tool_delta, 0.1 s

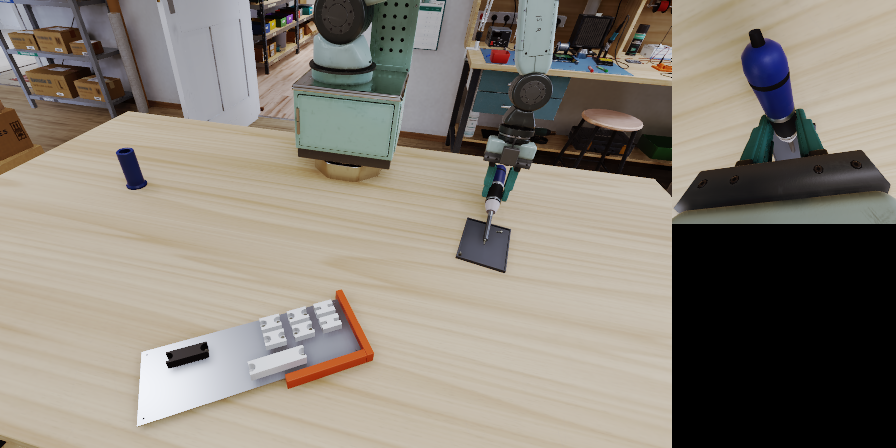R 383 432 690, -7 98 -18, 92 0 -39, 32. Camera 1247, 2 61 79, 100 -3 0

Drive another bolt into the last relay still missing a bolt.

R494501502500502500468
